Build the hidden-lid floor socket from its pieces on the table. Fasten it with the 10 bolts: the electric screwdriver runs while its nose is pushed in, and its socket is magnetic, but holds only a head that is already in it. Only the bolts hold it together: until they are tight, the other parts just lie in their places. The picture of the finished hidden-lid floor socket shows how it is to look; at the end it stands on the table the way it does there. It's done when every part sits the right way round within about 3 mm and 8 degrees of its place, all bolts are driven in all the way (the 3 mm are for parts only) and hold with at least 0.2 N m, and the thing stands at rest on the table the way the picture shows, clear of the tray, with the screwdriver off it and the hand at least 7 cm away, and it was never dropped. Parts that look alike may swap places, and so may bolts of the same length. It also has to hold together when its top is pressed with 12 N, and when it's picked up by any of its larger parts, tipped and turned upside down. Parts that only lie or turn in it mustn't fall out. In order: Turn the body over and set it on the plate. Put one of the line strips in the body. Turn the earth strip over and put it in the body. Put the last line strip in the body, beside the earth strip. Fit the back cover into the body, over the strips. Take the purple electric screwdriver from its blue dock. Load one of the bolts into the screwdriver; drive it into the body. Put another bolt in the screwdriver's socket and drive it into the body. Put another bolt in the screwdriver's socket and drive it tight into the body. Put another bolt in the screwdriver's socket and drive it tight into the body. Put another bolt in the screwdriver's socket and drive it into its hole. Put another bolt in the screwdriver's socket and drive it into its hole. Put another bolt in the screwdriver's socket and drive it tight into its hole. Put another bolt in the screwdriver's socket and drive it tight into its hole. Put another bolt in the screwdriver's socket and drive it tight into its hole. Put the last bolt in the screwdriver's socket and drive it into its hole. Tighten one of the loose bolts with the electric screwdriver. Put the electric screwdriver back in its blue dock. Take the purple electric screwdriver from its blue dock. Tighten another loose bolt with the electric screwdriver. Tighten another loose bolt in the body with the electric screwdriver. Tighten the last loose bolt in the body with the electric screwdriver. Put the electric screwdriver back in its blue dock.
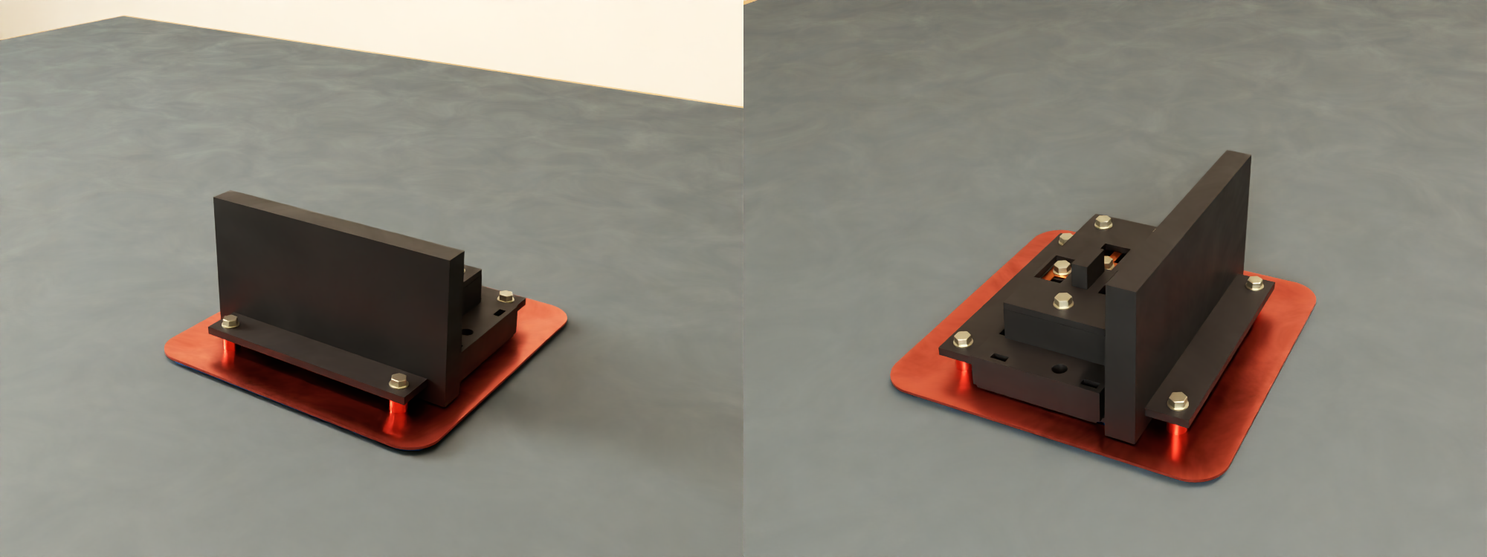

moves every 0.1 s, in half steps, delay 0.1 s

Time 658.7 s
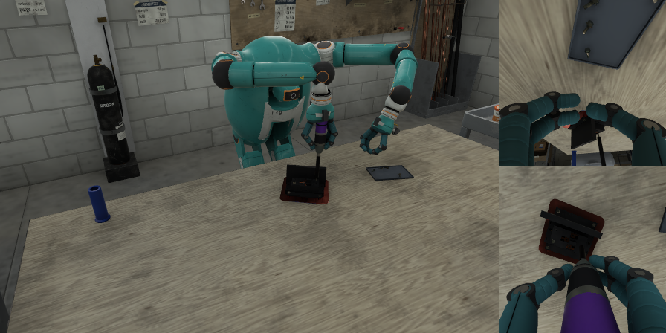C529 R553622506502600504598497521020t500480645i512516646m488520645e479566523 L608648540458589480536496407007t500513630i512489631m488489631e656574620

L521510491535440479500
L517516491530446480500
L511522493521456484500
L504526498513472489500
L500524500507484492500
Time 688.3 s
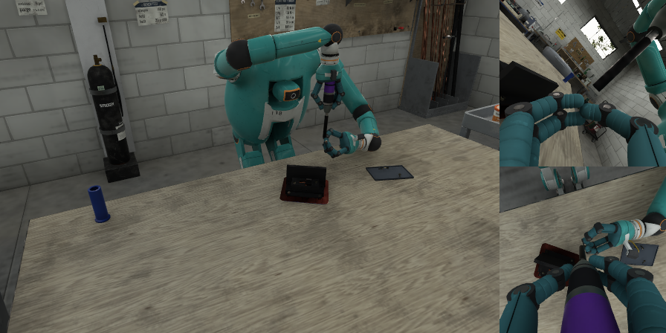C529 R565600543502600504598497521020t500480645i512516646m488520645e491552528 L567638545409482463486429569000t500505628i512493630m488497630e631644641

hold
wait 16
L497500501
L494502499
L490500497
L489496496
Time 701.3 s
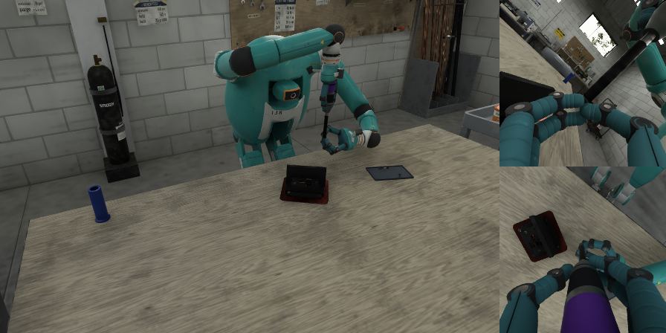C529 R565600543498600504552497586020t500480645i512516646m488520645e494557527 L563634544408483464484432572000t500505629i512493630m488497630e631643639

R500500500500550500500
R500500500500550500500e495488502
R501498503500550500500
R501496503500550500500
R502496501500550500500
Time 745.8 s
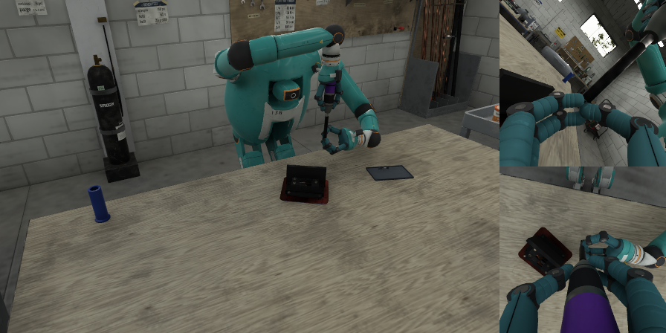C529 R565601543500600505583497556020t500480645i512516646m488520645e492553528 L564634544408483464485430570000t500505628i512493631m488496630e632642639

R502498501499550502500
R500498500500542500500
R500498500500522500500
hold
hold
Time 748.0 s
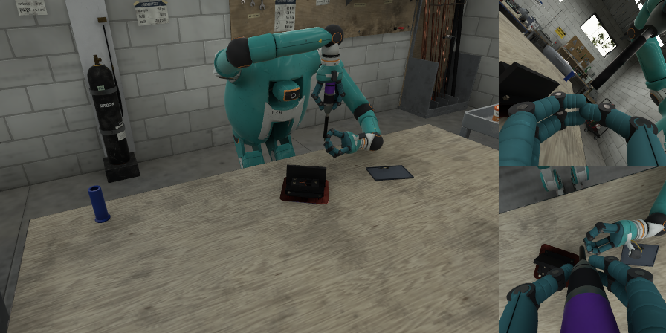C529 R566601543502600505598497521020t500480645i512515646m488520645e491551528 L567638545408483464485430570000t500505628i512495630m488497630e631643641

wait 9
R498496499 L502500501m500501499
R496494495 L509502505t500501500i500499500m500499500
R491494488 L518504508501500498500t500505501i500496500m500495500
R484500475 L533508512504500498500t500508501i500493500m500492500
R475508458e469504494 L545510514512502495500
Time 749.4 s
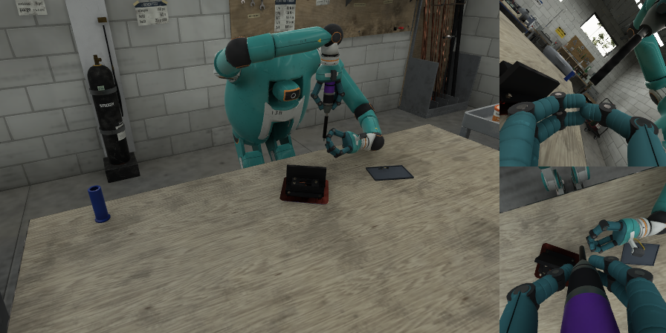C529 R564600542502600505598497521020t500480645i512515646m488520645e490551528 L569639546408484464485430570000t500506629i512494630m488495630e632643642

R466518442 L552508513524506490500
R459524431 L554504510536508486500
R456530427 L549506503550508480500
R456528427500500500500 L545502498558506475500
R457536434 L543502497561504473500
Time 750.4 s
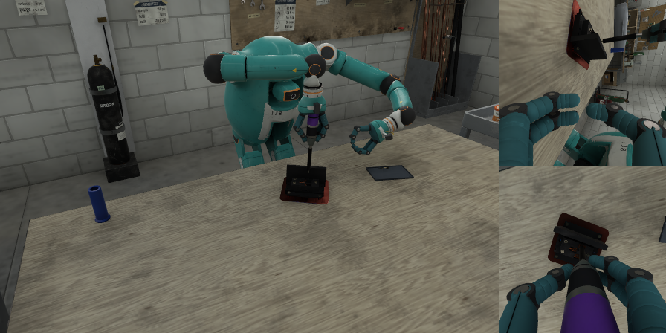C529 R546620512502600505598497521020t500480645i512515646m488520645e472563523 L596643548414548481453412491007t500513630i512488630m488488630e656604632

R497514501 L541506493555482464500
L539504492554478462500e497436452
L539504492550474460500
L539506492546472459500
R500500500 L540510495542470457500
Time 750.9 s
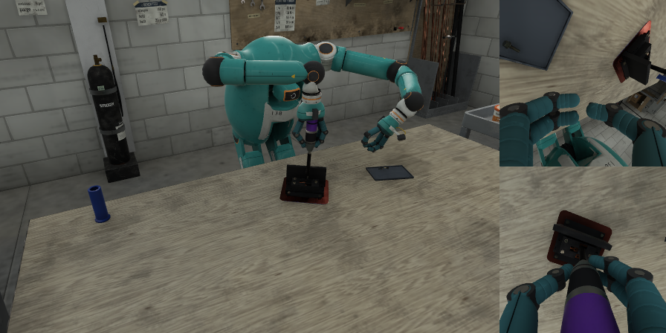C529 R546622511502600505598497521020t500480645i512515646m488520645e472563523 L607645547436577497436445446007t500513630i512488630m488488630e656590622

L540510495539468455500
L538514494536466453500
L530518496530468455500
L521522496524472461500
L514526496516480472500
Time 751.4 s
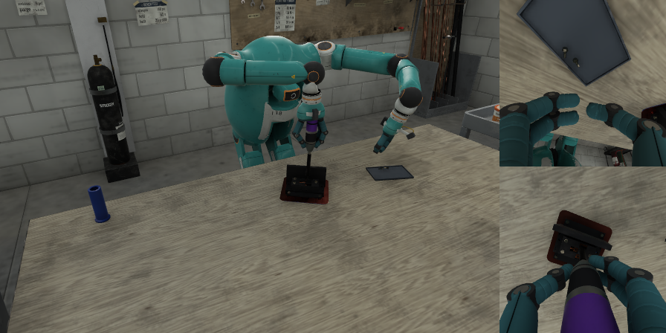C529 R546622511502600505598497521020t500480645i512515646m488520645e472563523 L618650546474595515448499415007t500513630i512488630m488488630e650582607

L505524498510488483500
L501518498505494491500
L500510500502498497500
L502504501
hold
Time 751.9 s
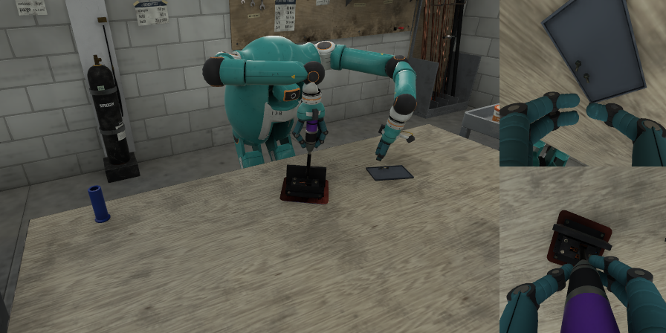C529 R546622511502600505598497521020t500480645i512515646m488520645e472563523 L620655545483596520456511411007t500513630i512488630m488488630e647583604

hold
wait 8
R499500502
R501502503
R499504502
R499504502
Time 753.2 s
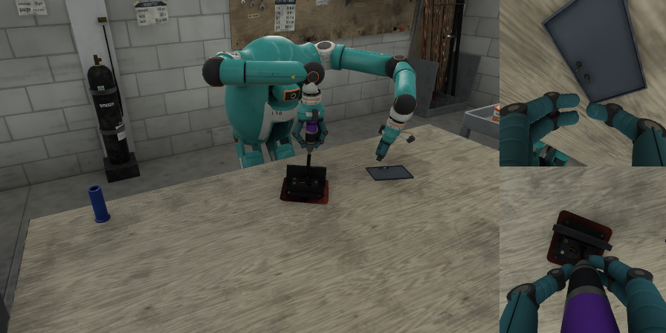C529 R546623512502600505598497521020t500480645i512515646m488520645e472564523 L620655545483596520456511411007t500513630i512488630m488488630e647583604

R500504500
R501504498
R501506498
R501506498
R500498500
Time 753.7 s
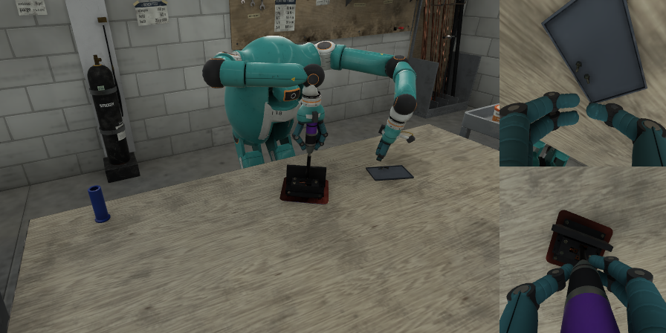C529 R546624511502600505598497521020t500480645i512515646m488520645e472564523 L620655545483596520456511411007t500513630i512488630m488488630e647583604

hold
hold
hold
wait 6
R502500501
R501500503
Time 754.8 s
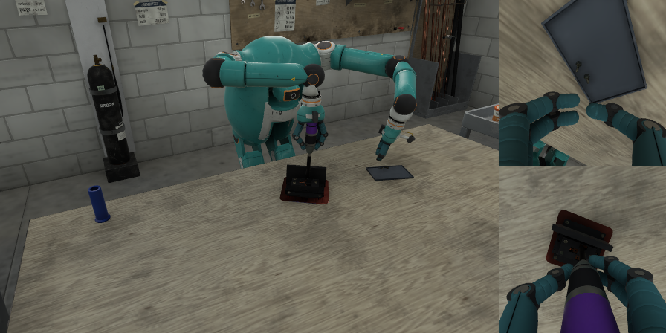C529 R546624511502600505598497521020t500480645i512515646m488520645e472565523 L620655545483596520456511411007t500513630i512488630m488488630e647583604

hold
R497498501
R496496500
hold
hold
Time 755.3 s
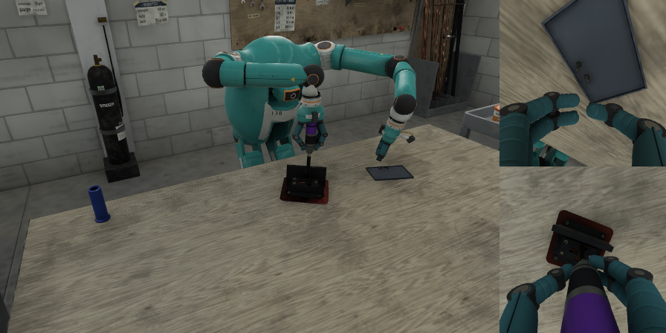C529 R546624512502600505598497521020t500480645i512515646m488520645e471565523 L620655545483596520456511411007t500513630i512488630m488488630e647583604

R501498498
R502498497
R503498499
R503498502
R502498504
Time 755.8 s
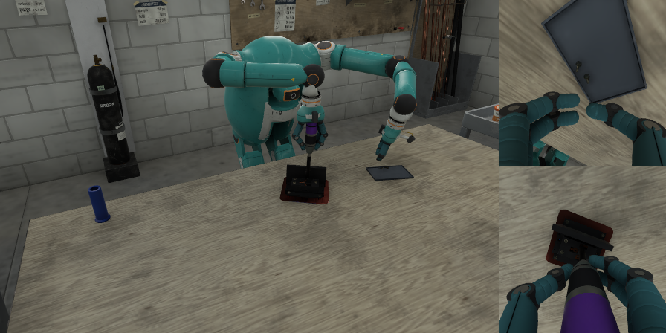C529 R546624511502600505598497521020t500480645i512515646m488520645e472565523 L620655545483596520456511411007t500513630i512488630m488488630e647583604

hold
hold
R498498499
hold
hold
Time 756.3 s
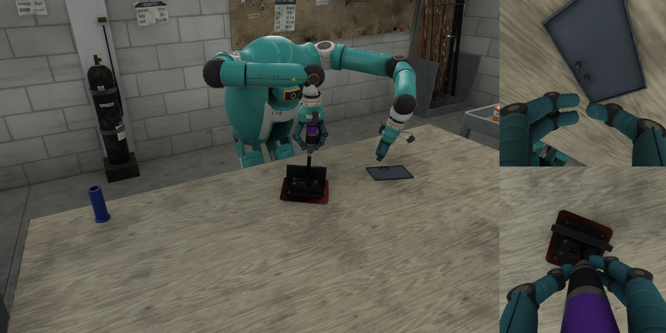C529 R546624511502600505598497521020t500480645i512515646m488520645e472565523 L620655545483596520456511411007t500513630i512488630m488488630e647583604

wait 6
R499498497
hold
R503498499
hold
R503498502
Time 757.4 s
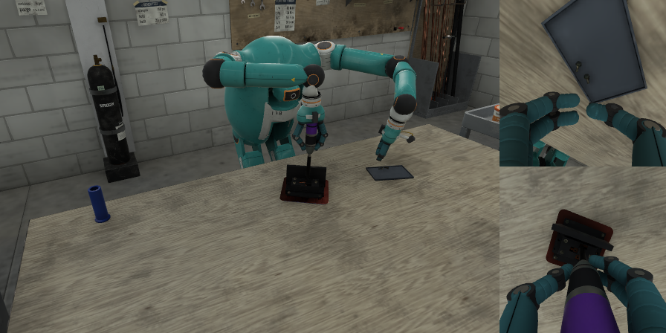C529 R546624511502600505598497521020t500480645i512515646m488520645e472565523 L620655545483596520456511411007t500513630i512488630m488488630e647583604

R501498503
R498498503
R496498502
R496498502
R497498501
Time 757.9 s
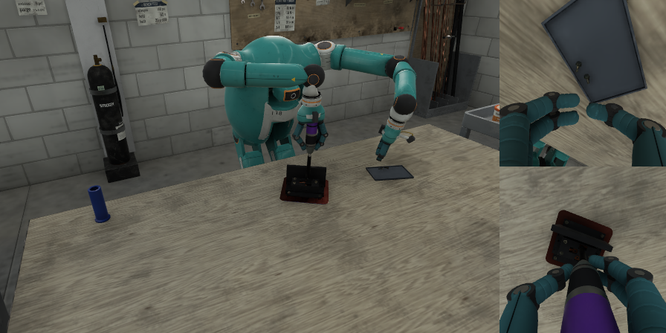C529 R546624512502600505598497521020t500480645i512515646m488520645e472565523 L620655545483596520456511411007t500513630i512488630m488488630e647583604

R497498498
R499498497
R501498498
R503498499
R502498501
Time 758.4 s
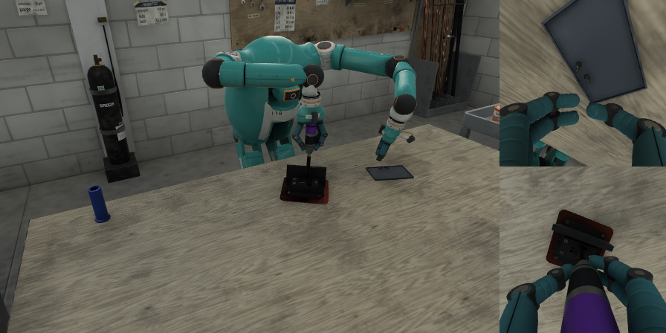C529 R546624511502600505598497521020t500480645i512515646m488520645e471565523 L620655545483596520456511411007t500513630i512488630m488488630e647583604

hold
R502498501
hold
hold
hold
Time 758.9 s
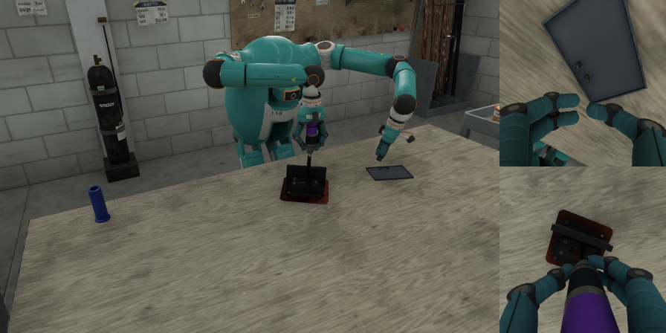C529 R546625511502600505598497521020t500480645i512515646m488520645e472565523 L620655545483596520456511411007t500513630i512488630m488488630e647583604

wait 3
R499500502
R497502501
R497504501
R499506502
R500506500
R500504500
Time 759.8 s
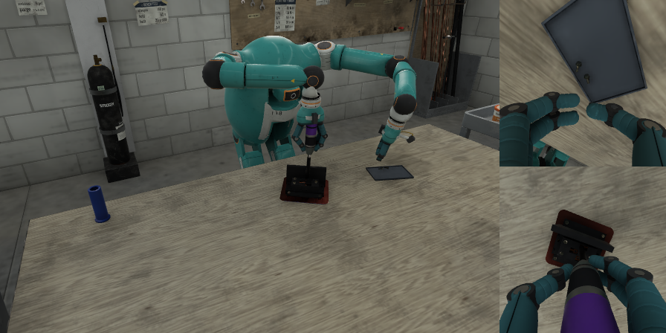C529 R546626512502600505598497521020t500480645i512515646m488520645e471566523 L620655545483596520456511411007t500513630i512488630m488488630e647583604

R500498500
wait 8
R501500498
R502502497
R503502499
R502500501
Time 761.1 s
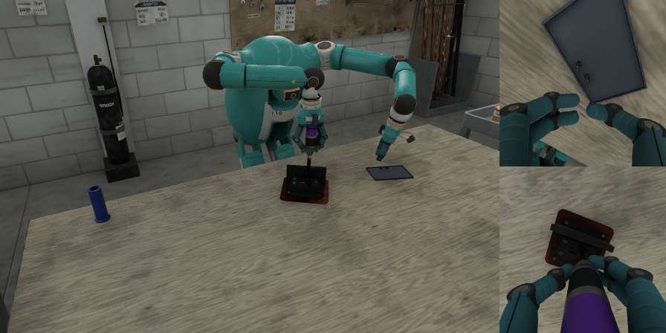C529 R546626511502600505598497521020t500480645i512515646m488520645e472566523 L620655545483596520456511411007t500513630i512488630m488488630e647583604

R501500503
R500500504
R500500504
R498500503
R496500502
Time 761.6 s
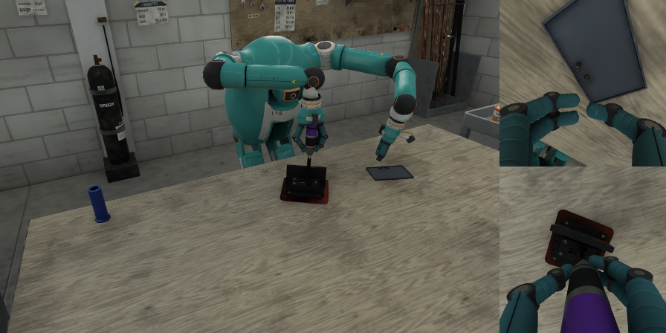C529 R546626512501600505598498521020t500480645i512515646m488520645e472566523 L620655545483596520456511411007t500513630i512488630m488488630e647583604

R497500501503500499500
R498500499
R499500497
hold
R501500498
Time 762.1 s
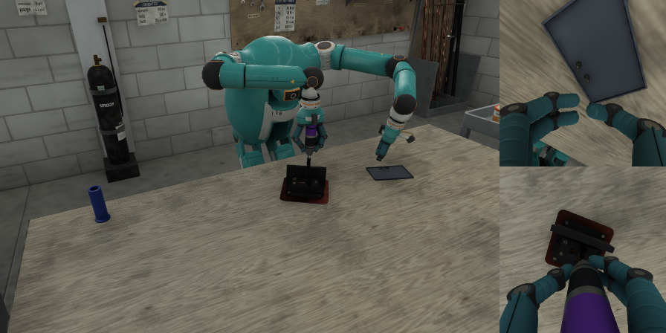C529 R546626511502600505598497521020t500480645i512515646m488520645e471566523 L620655545483596520456511411007t500513630i512488630m488488630e647583604

R502500501
hold
R501500503
hold
hold
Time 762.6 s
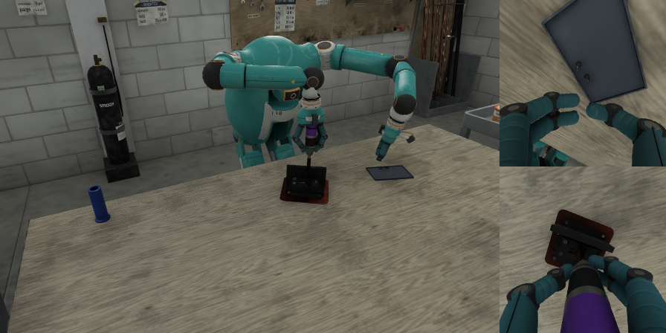C529 R546626512502600505598497521020t500480645i512515646m488520645e472566523 L620655545483596520456511411007t500513630i512488630m488488630e647583604

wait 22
Rm500473486
hold
hold
hold
hold
hold
hold
hold
hold
hold
hold
hold
hold
hold
Lt500495500i500504500m500504500
L501502503500508500500t500494500i500505500
L501502503499518502500m500504500
L502504505496532502500t500496500i500505500m500505500
L504508509496548502500t500501500i500501500m500500501
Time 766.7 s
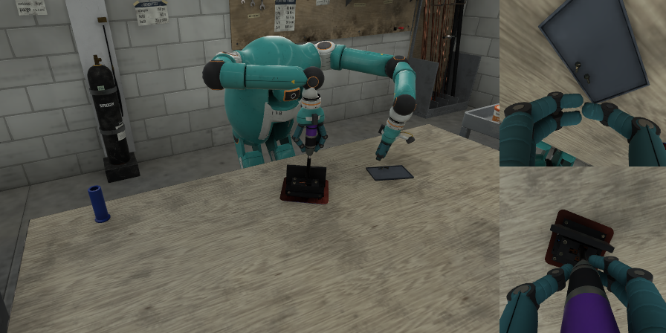C529 R546626512502600505598497521020t500480645i512515646m488520645e472566523 L620655546484596521447510416000t500507630i512493630m488492630e647583604

L507512511495560504500t500498498i500502499m500502499
L507514511495568504500t500495497i500504498m500504498
L507512513497572505500t500492496i500506497m500506497
L505512512499572506500
L503514511501570507500t500495497m500504498
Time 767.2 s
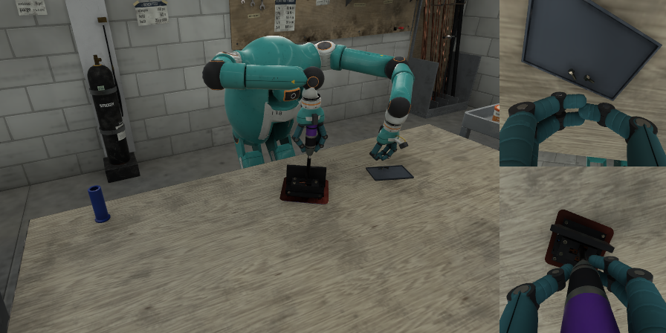C529 R546626512502600505598497521020t500480645i512515646m488520645e472566523 L622659549494597524408504461000t500504628i512496629m488496629e647584604

L502518508502566505500t500495497i500505498m500504498
L502522505502554505500
L502524501502540504500
L502522497501524503500m500504498
L498518492500510500500
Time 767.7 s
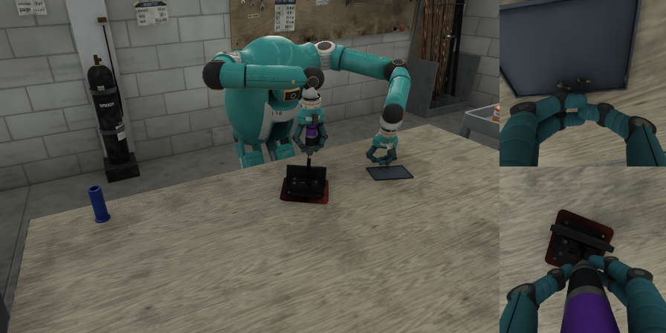C529 R546626512502600505598497521020t500480645i512515646m488520645e472566523 L623665550502597526401499512000t500503628i512497630m488496629e646588603

L498510487500502500500t500496498
L497502485i500504498
L498498483
L499494486
L500488488498500499500t500499499i500501499m500501500
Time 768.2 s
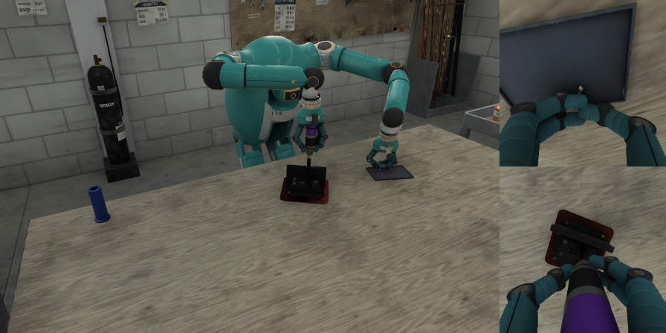C529 R546626512502600505598497521020t500480645i512515646m488520645e472566523 L622666546502597526401499513000t500503628i512497630m488496629e643589600

L498480492496500500500t500503500i500498500m500498500
L500470491487500502500t500508501i500492501m500493501
L502464488479500504500t500508501m500493501
L503464486475500504500
L502472488473500503500
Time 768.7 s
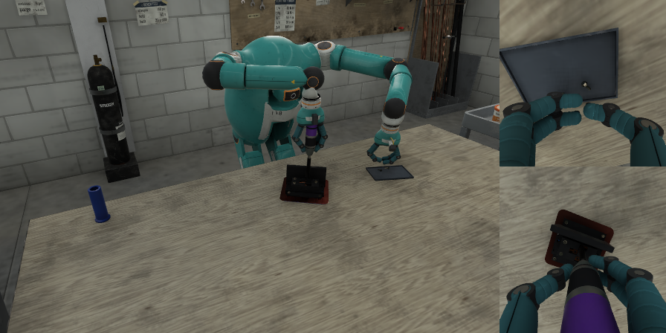C529 R546626512502600505598497521020t500480645i512515646m488520645e472566523 L623658543501599512401499513004t500511629i512490631m488490631e647584604

L501482489477500503500
L502490492487500502500
L502498497495500502500
L501502498497500501500
hold
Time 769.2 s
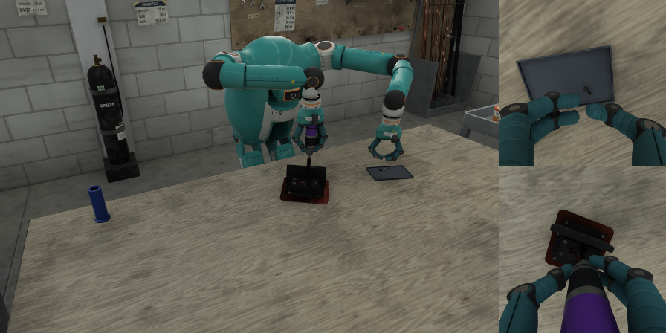C529 R546626512502600505598497521020t500480645i512515646m488520645e472566523 L623655541499600500401499513006t500512629i512489631m488489631e650583609

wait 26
L500500500500498500500
L500498500500492500500e499492497
L499498502502482501500
L495498504503468502500
L493500505507454504500
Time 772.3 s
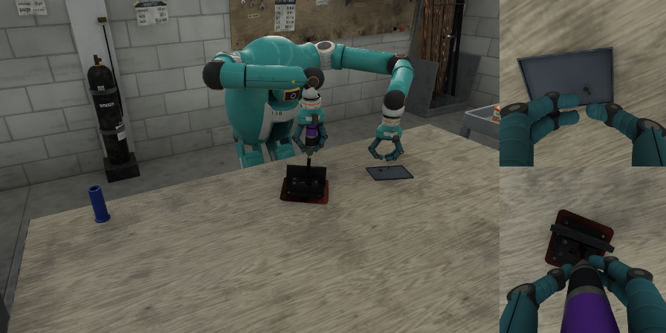C529 R546626512502600505598497521020t500480645i512515646m488520645e472566523 L623655541499600501400499506006t500512629i512489631m488489631e650582609

L494500503508444502500
L493502501508436502500
L492500502510432503500
L494498503511432501500
L492498502512432500500
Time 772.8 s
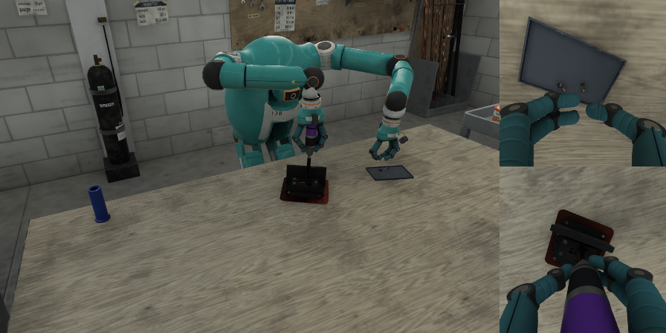C529 R546626512502600505598497521020t500480645i512515646m488520645e472566523 L621655542494600507412498453006t500512629i512489631m488489631e649583607

L492498502512436500500
L492498502512442500500
L494498503510452499500
L496500502505468498500
L499502502503482499500
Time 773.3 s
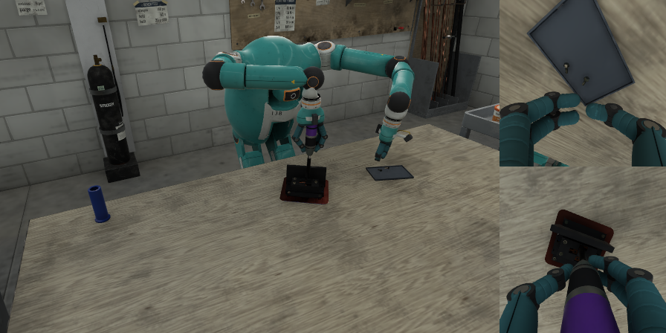C529 R546626512502600505598497521020t500480645i512515646m488520645e472566523 L619655542489599513451505413006t500512629i512489631m488489631e648584605

L500502500503492499500
L500502500
L500502500500500500500
hold
hold
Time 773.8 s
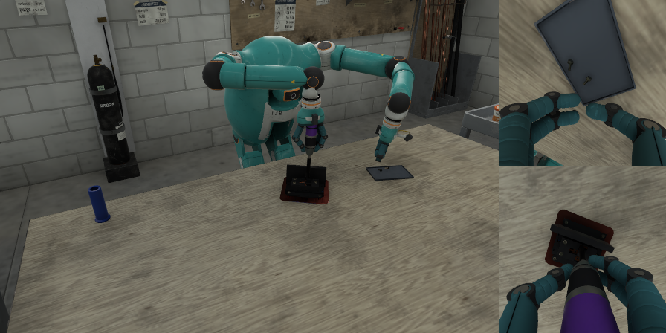C529 R546626512502600505598497521020t500480645i512515646m488520645e472566523 L618655543488598513458507409006t500512629i512489631m488489631e648584605

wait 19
R499502502
R499506502
R500508500
R500510500
hold
hold
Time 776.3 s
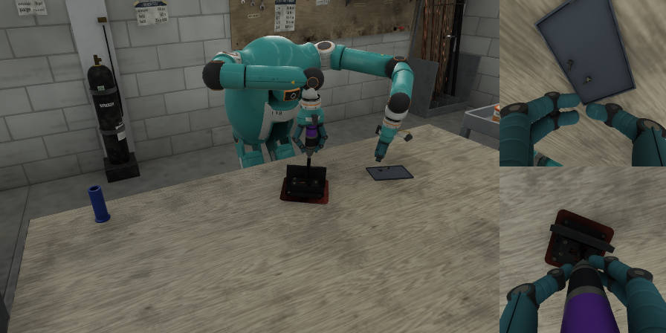C529 R546627512502600505598497521020t500480645i512515646m488520645e472566523 L618655543488598513458507409006t500512629i512489631m488489631e648584605

hold
hold
hold
R500508500e499526497
R500510500
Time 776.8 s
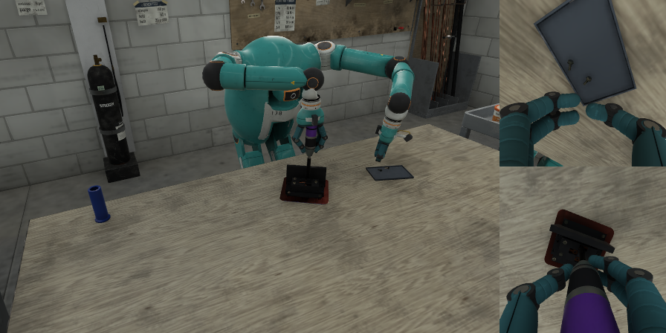C529 R546627512502600505598497521020t500480645i512515646m488520645e472566523 L618655543488598513458507409006t500512629i512489631m488489631e648584605

Ri500483492 L503506499500502500500
R500508500 L504516500500504500500
R500510500 L503532502500506500500
L502538501500508500500e496512495
R500510500 L498536499500508500500
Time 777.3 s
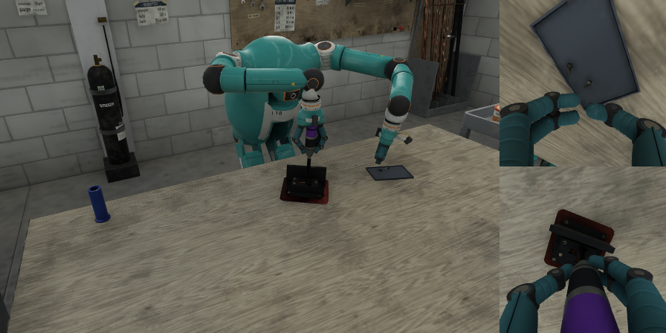C529 R546627512502600505598497521020t500480645i512515646m488520645e472570522 L619659543489598514456507411006t500512629i512489631m488489631e647586605

R500510500 L499530497500506500500
L501524498
R500510500 L500516500
L502512501
R500512500 L502508501
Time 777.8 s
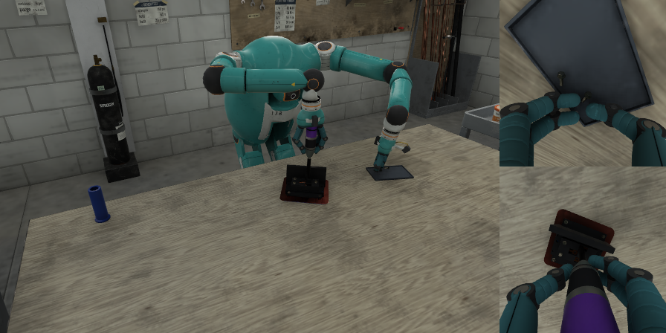C529 R546628512502600505598497521020t500480645i512515646m488520645e472570522 L619667543489598514452507413006t500512629i512489631m488489631e646589603

L500504500
hold
hold
Lt500494500i500505500m500505500
R498512499
